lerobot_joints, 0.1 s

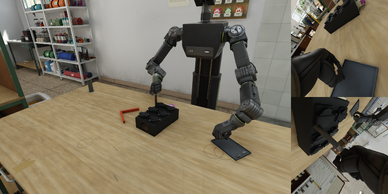R joints 21 32 -42 109 -8 -34 -48, 589 -114 183, 96 -26 -13, 23 95 -20, 0, tips 30 53 86, 17 30 59, 5 26 62, -8 23 59, -18 23 58. L joints 45 24 -12 38 62 -74 -85, 606 307 28, 3 1 -100, -43 90 0, 0, tips 15 -33 90, 16 -45 91, 5 -37 56, -8 -35 51, -18 -34 46. Torso joints 751. Base. Camera 1338 426 577, -72 -55 -42, -59 81 -5
{"right_j1.pos": 20.7, "right_j2.pos": 32.4, "right_j3.pos": -42.3, "right_j4.pos": 109.4, "right_j5.pos": -7.8, "right_j6.pos": -33.8, "right_j7.pos": -48.0, "right_grip.pos": 0, "right_thumb_x.pos": 29.6, "right_thumb_y.pos": 53.5, "right_thumb_z.pos": 85.9, "right_index_x.pos": 16.6, "right_index_y.pos": 30.3, "right_index_z.pos": 58.5, "right_middle_x.pos": 4.5, "right_middle_y.pos": 26.1, "right_middle_z.pos": 62.3, "right_ring_x.pos": -7.8, "right_ring_y.pos": 22.7, "right_ring_z.pos": 59.0, "right_little_x.pos": -17.7, "right_little_y.pos": 22.9, "right_little_z.pos": 58.2, "left_j1.pos": 44.7, "left_j2.pos": 23.6, "left_j3.pos": -11.7, "left_j4.pos": 37.8, "left_j5.pos": 62.1, "left_j6.pos": -74.1, "left_j7.pos": -84.6, "left_grip.pos": 0, "left_thumb_x.pos": 15.1, "left_thumb_y.pos": -33.1, "left_thumb_z.pos": 89.7, "left_index_x.pos": 16.0, "left_index_y.pos": -45.3, "left_index_z.pos": 91.0, "left_middle_x.pos": 5.4, "left_middle_y.pos": -37.3, "left_middle_z.pos": 56.2, "left_ring_x.pos": -8.4, "left_ring_y.pos": -35.1, "left_ring_z.pos": 50.5, "left_little_x.pos": -18.3, "left_little_y.pos": -34.1, "left_little_z.pos": 45.6, "t1.pos": 751.2, "forward.pos": 0.0, "left.pos": 0.0, "turn_left.pos": 0.0}

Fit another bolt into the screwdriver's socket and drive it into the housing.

{"right_j1.pos": 21.0, "right_j2.pos": 32.7, "right_j3.pos": -42.4, "right_j4.pos": 110.2, "right_j5.pos": -7.2, "right_j6.pos": -34.6, "right_j7.pos": -48.1, "right_grip.pos": 0, "right_thumb_x.pos": 28.8, "right_thumb_y.pos": 55.2, "right_thumb_z.pos": 85.3, "right_index_x.pos": 16.8, "right_index_y.pos": 37.3, "right_index_z.pos": 46.5, "right_middle_x.pos": 4.2, "right_middle_y.pos": 40.1, "right_middle_z.pos": 49.3, "right_ring_x.pos": -10.0, "right_ring_y.pos": 36.8, "right_ring_z.pos": 45.0, "right_little_x.pos": -18.1, "right_little_y.pos": 34.4, "right_little_z.pos": 36.2, "left_j1.pos": 38.3, "left_j2.pos": 25.1, "left_j3.pos": -12.2, "left_j4.pos": 49.2, "left_j5.pos": 63.0, "left_j6.pos": -73.3, "left_j7.pos": -81.0, "left_grip.pos": 0, "left_thumb_x.pos": 15.7, "left_thumb_y.pos": -34.3, "left_thumb_z.pos": 89.3, "left_index_x.pos": 16.3, "left_index_y.pos": -43.3, "left_index_z.pos": 89.9, "left_middle_x.pos": 5.4, "left_middle_y.pos": -37.3, "left_middle_z.pos": 55.4, "left_ring_x.pos": -8.4, "left_ring_y.pos": -35.1, "left_ring_z.pos": 50.7, "left_little_x.pos": -18.1, "left_little_y.pos": -34.1, "left_little_z.pos": 45.6, "t1.pos": 751.0, "forward.pos": 0.0, "left.pos": 0.1, "turn_left.pos": 0.0}
